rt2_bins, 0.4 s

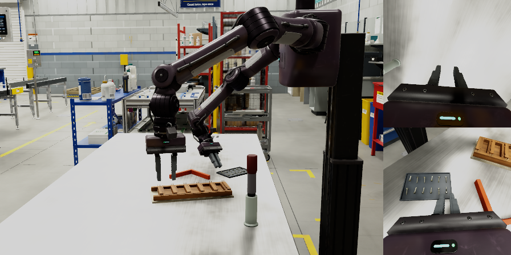R 386 -264 796, -42 60 -68, 76 64 11, 11. L 520 483 976, 0 0 -100, 97 26 0, 31. Base. Camera 348 1609 1336, 8 -98 -19, -100 -8 -1

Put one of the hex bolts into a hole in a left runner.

0 121 135 124 124 131 127 229 128 128 128 128 128 128 183 128 128 128
